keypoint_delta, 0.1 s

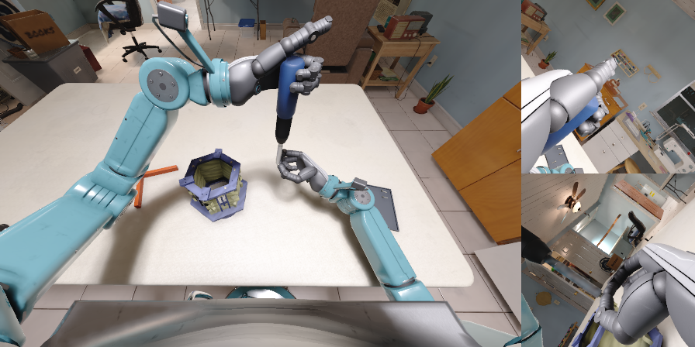R 38 351 268, -97 -19 -18, -18 -2 98, 0, tips 18 41 106, 19 54 107, 7 45 63. L 87 126 229, 80 0 -60, -60 -4 -80, 0, tips 67 -94 80, 22 -45 80, 5 -41 77. Base. Head 0 55. Camera 524, 0 82 57, 100 0 0

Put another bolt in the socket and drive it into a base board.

R500501500500501500500501500t501503499i500497498m500499501 L500499500500500500500500500t497498500i500499496m500499495
